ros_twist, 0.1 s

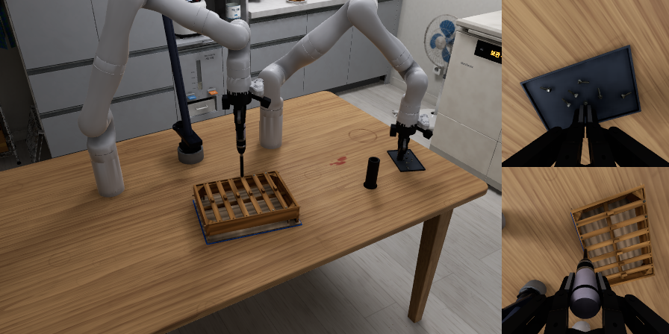R 311 65 252, 0 1 -100, 87 -50 0, 31. L 419 695 28, 0 0 -100, 75 -66 0, 2. Camera 1466 -515 955, -74 39 -55, 48 88 -1

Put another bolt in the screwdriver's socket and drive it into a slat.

right_twist: {linear: {x: 0.000, y: 0.000, z: 0.000}, angular: {x: 0.00, y: 0.00, z: 0.00}}
right_gripper: {position: 0.021}
left_twist: {linear: {x: 0.000, y: 0.000, z: 0.000}, angular: {x: 0.00, y: 0.00, z: 0.00}}
left_gripper: {position: 0.000}
